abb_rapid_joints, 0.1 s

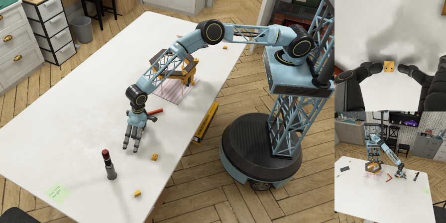R joints -15 74 32 54 -34 58 -34, 846 437 10, 1 5 -100, 21 98 5, 36, tips 0 -31 158, 30 124 157, 0 28 160, -30 123 159. Torso joints 502. Base. Camera 581 1306 1154, 9 -67 -73, -99 -13 0
MoveAbsJ [-14.9,74.0,32.1,53.8,-34.0,58.2,-34.3], vmax, fine, tool0;
g_MoveTo 35.7;
Set_thumb [0.0,-30.6,157.6];
Set_index [30.3,124.4,157.2];
Set_middle [0.0,28.4,160.3];
Set_ring [-30.3,122.7,158.8];
Set_torso [502.1];
Set_base [0.0,0.0,0.0];

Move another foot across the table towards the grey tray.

MoveAbsJ [-15.0,74.3,32.0,53.6,-34.1,57.9,-34.3], vmax, fine, tool0;
g_MoveTo 35.9;
Set_thumb [0.0,-30.1,157.7];
Set_index [30.3,124.0,157.7];
Set_middle [0.0,27.7,160.0];
Set_ring [-30.3,124.5,156.9];
